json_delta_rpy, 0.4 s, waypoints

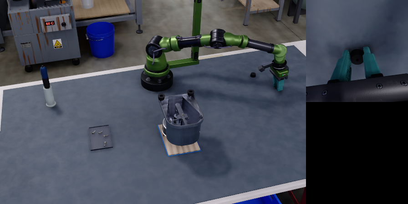R 222 581 15, 0 14 -99, -100 0 0, 28. Camera 1641 -423 1209, -76 19 -62, 25 97 -2

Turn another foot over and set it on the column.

{"arm": {"position": {"x": 5.1, "y": -7.9, "z": 22.0}, "rotation": {"roll": -3.8, "pitch": -5.0, "yaw": 4.4}, "grip": 0.00}}
